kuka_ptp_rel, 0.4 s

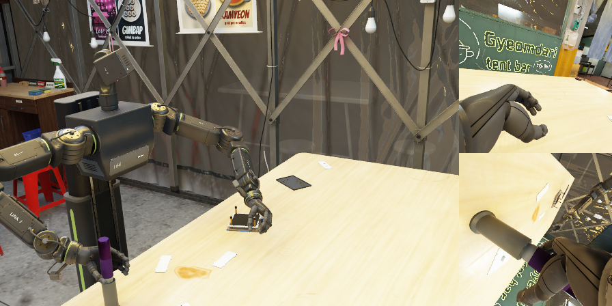R joints 63 97 -100 108 26 22 -37, 461 -414 124, 93 -10 -35, 6 99 -12, 62, tips 13 2 105, 18 76 105, 4 76 105, -10 77 102, -23 77 91. L joints 65 38 -88 84 28 -11 106, 630 40 102, 13 -79 -59, -99 -7 -13, 24, tips 13 -21 104, 20 -58 105, 6 -57 105, -8 -34 55, -18 -33 50. Torso joints 681. Base. Camera 1397 -1172 837, -55 78 -31, 82 56 -5

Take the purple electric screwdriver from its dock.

R: GRIP(46.3)
R: SET_thumb({thumb_x 0.1, thumb_y 4.8, thumb_z 0.0})
R: SET_index({index_x -0.1, index_y -7.5, index_z 0.0})
R: SET_middle({middle_x 0.0, middle_y -6.2, middle_z 0.0})
R: SET_ring({ring_x 0.1, ring_y -6.2, ring_z 0.0})
R: SET_little({little_x 0.2, little_y -6.4, little_z 0.6})
L: GRIP(24.0)
